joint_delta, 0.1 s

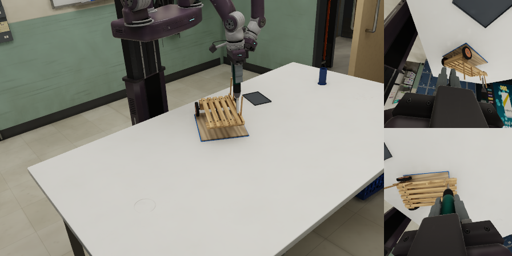R joints -4 46 29 70 3 34 -46, 529 -147 269, 2 3 -100, 75 -67 0, 31. L joints 26 58 23 98 49 41 1, 328 196 208, -16 -63 -76, 97 -26 0, 10. Torso joints 911. Base. Camera 1249 -1344 794, -56 69 -47, 80 60 -8

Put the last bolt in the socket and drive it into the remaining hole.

R498505499495500500502489 L500501500500499500501501 B500500500
